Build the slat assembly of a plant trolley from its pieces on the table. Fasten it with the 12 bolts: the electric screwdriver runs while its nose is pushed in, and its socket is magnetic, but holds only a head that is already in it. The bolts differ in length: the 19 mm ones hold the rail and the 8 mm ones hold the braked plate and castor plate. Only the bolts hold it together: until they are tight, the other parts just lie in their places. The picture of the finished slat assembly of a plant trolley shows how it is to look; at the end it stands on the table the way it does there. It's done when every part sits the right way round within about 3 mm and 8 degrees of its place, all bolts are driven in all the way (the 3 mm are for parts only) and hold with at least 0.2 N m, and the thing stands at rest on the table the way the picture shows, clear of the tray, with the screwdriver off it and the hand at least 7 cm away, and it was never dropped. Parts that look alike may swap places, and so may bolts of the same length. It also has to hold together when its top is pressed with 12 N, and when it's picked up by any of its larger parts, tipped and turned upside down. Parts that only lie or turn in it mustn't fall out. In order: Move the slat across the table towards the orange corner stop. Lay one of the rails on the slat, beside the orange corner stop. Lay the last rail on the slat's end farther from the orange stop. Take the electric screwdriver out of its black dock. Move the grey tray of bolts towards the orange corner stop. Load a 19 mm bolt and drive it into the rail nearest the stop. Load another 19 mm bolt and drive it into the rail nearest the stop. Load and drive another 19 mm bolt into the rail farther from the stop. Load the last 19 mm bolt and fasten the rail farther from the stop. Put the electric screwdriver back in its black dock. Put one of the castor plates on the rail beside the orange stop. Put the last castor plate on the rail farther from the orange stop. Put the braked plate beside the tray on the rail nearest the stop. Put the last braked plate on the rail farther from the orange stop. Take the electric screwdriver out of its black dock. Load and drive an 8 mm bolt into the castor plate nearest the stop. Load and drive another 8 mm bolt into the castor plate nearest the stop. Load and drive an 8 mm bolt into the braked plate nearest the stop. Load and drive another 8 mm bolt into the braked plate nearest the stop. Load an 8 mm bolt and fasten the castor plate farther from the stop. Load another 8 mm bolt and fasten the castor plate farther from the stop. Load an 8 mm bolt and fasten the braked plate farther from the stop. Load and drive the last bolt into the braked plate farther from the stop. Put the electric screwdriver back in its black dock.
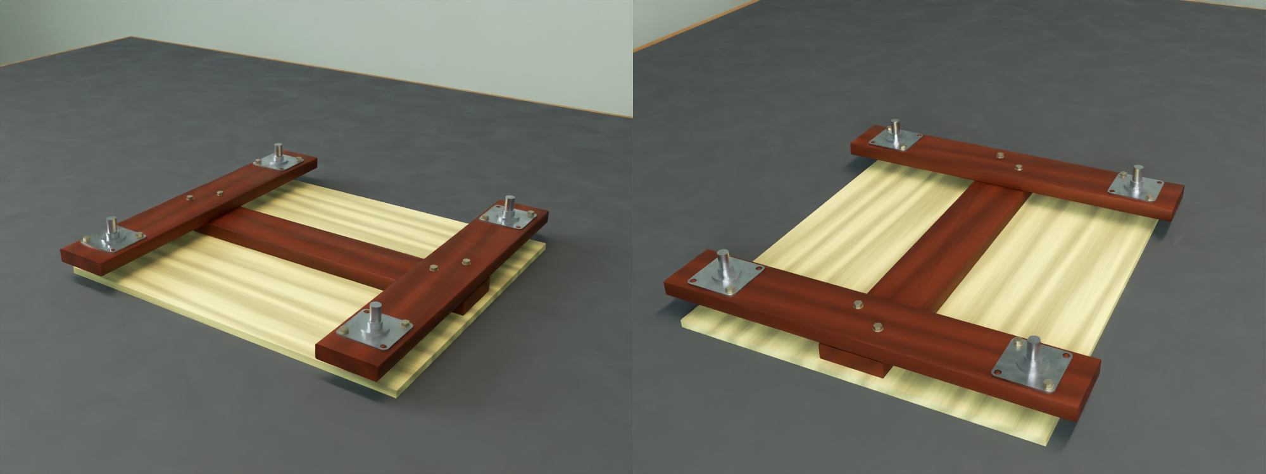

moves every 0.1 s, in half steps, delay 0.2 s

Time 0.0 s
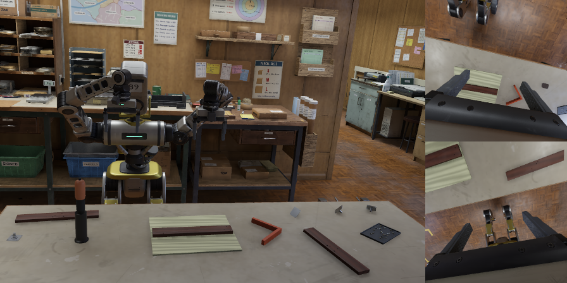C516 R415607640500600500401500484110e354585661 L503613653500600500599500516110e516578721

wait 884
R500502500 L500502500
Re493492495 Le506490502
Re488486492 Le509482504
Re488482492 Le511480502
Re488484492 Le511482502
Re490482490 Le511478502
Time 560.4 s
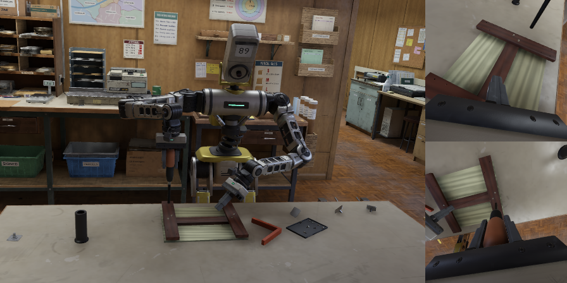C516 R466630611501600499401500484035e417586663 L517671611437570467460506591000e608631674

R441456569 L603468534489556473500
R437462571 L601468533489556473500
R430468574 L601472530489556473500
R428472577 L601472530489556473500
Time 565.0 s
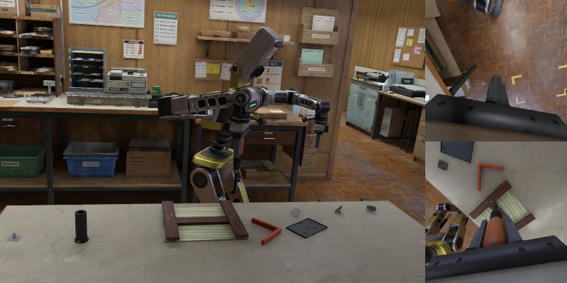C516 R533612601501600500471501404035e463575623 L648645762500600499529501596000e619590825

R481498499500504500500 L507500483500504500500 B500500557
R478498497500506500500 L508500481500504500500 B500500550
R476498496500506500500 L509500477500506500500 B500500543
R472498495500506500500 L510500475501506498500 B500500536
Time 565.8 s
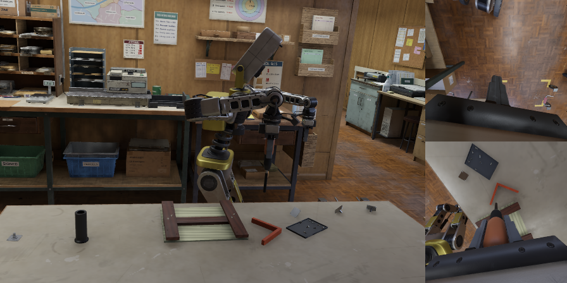C516 R559612605501600501491501400035e489574614 L639645786500600500509500600000e594592843

R468498493500506500500 L514500473500506500500 B490500500
R476498496500504500500 L509498480500506500500 B476500500
R484498499 B461500501
L497498498 B449500501
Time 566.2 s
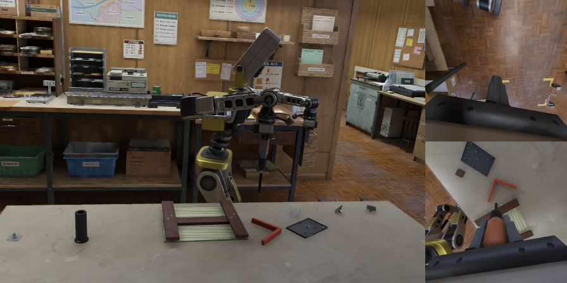C516 R552612604500600501488501401035e484573618 L639645782500600500513500599000e596593840

B443500500
R497498501 B441500500
R497498501500502500500 B443500501
R500498500 B450500501
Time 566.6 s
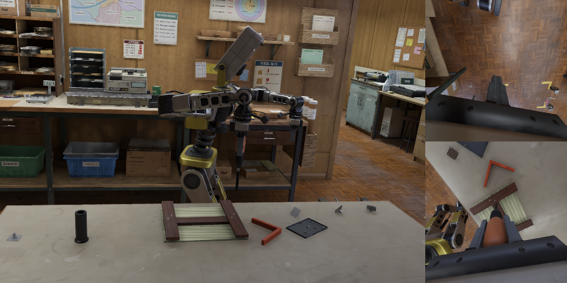C516 R529612607501600500487501401035e463573622 L617645784500600500513500599000e577593842

B461500501
B475500500
B489500499
R498498499 L505502493500502500500 B493500492
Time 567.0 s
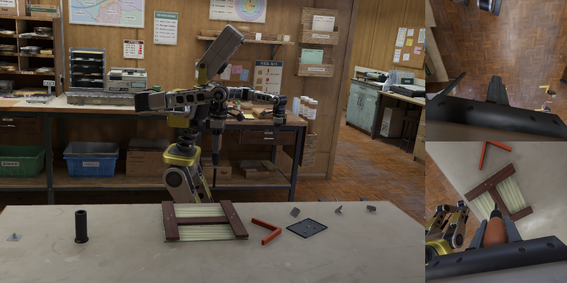C516 R509612610501600500487501401035e441573625 L597644788500600500513500599000e555593845

R483498496500504500500 L511502481500504500500 B484500478
R458498493500508500500 L512498465500508500500 B470501462
R438498492499512497500 L511494452500512500500 B457502448
R440498493498514499500 L512496447500514500500 B449502438
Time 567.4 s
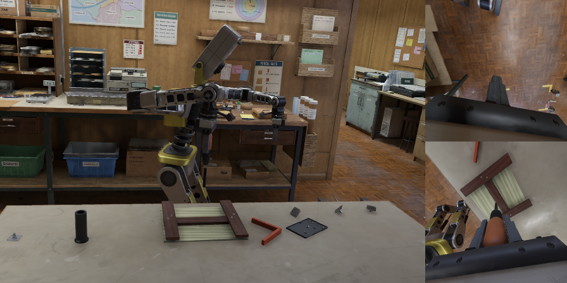C516 R496612609500600500481500402035e432573628 L595645781500600500519500598000e554593842

R449498497500512500500 L508500452500512500500 B444503431
R461496500500508500500 L503500463498508499500 B443504429
R476496503 L502500479498504499500 B444504431
R497496505e498506499 L502500497 B449503438
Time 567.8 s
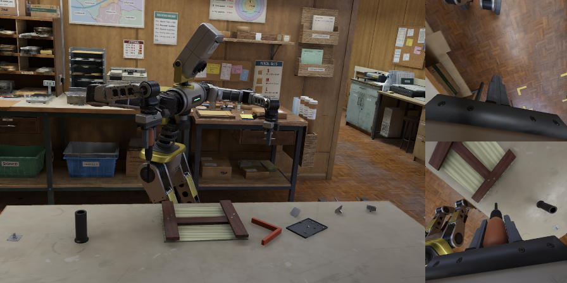C516 R438612614501600500454501411035e387573653 L580644752499600500546500589000e557594823

R516498499501498503500 L503502514500498500500e495504511 B457502447
R532500493501494503500 L504502529500494500500 B468501460
R546498490500490500500 L507504543500490500500 B480501474
R557496488500488500500 L510502553500488500500
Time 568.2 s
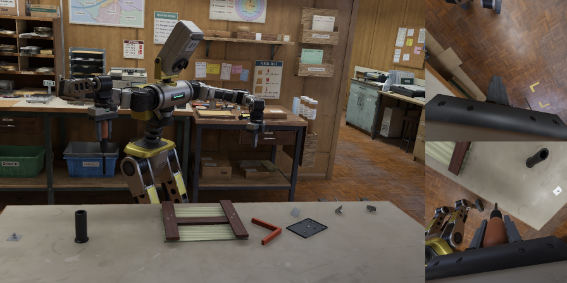C516 R397612629501600500440500420035e351574678 L561644740500600500561500579000e550594811

R558498486500488500500 L509502554500488500500
R550500488500490500500 L507502543499490502500
R527498492500494500500 L499500526499492502500
R509498497 L497498512
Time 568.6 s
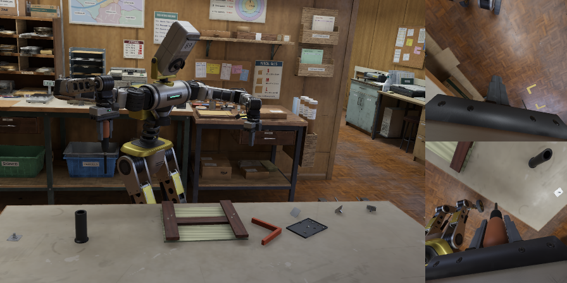C516 R402612629501600500444500417035e346573676 L560645749500600500556500583000e546594819

hold
R503498499 L501500503
L501500503
hold
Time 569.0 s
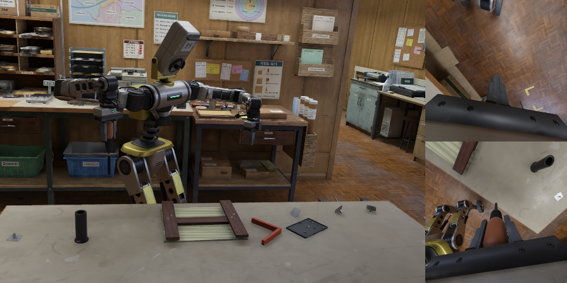C516 R404612629501600500446500416035e348573672 L560644751500600499554501584000e545594822

hold
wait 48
R499498494
R497500486e502490497
R494504469e507478493
